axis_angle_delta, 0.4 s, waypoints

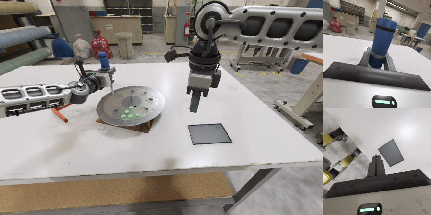R 413 -122 169, 0 0 -100, 93 -37 0, 2. L 709 193 177, 97 -25 0, -25 -97 1, 34. Base. Head -4 38. Camera 125 -6 399, 79 -6 -62, -7 -100 0

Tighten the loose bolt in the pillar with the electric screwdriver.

right position: 0.1 0.0 0.0; rotation: -0.31 0.95 -0.03 0.1; gripper: 0.0
left position: 0.1 0.0 -0.3; rotation: 0.66 0.38 -0.65 0.8; gripper: 0.0
base: 0.0 0.0 0.0
